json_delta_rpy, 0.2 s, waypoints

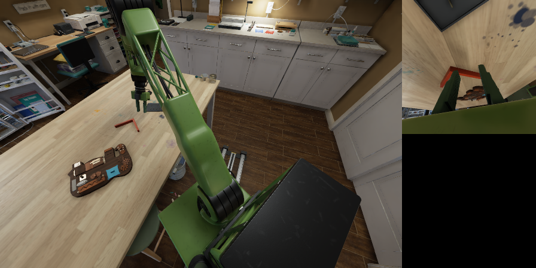R 822 -5 60, -27 38 -88, -81 -58 -1, 40. Base. Camera -2 145 710, 48 -41 -78, -65 -76 0

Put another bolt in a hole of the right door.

{"arm": {"position": {"x": 11.0, "y": -48.8, "z": -10.0}, "rotation": {"roll": 13.1, "pitch": 9.5, "yaw": 6.8}}}
